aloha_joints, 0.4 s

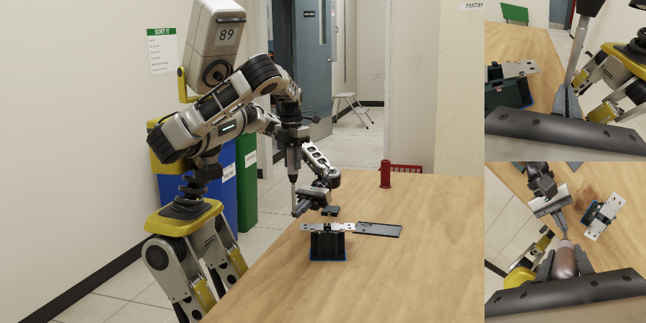R joints 125 -10 -102 98 -55 69 37, 265 124 258, 0 0 -100, 87 -49 0, 35. L joints 30 66 -64 108 -43 62 -107, 268 136 94, -31 -89 -33, -94 34 -4, 3. Torso joints 400. Base. Camera 789 -1313 667, -42 87 -25, 90 42 -6
[0.515, 1.151, -1.115, 1.881, -0.748, 1.083, -1.863, 0.03, 2.189, -0.182, -1.782, 1.711, -0.967, 1.211, 0.653, 0.32, 0.400, 0.000, 0.000, 0.000]

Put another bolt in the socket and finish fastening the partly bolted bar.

[0.514, 1.152, -1.112, 1.880, -0.737, 1.089, -1.868, 0.00, 2.194, -0.180, -1.777, 1.712, -0.965, 1.216, 0.653, 0.20, 0.400, 0.000, 0.000, 0.000]
